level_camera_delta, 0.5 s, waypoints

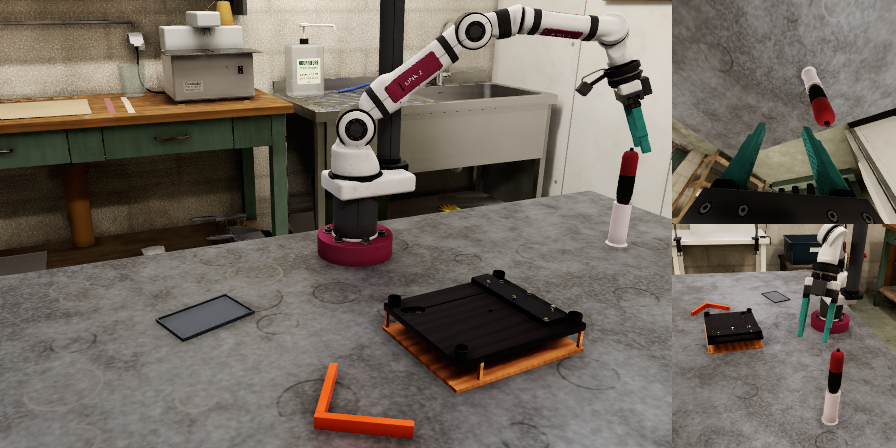R 643 282 1272, 36 93 -9, 21 1 98, 53. Camera 537, 0 34 94, 100 0 0

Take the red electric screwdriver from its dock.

R520494567501468499500
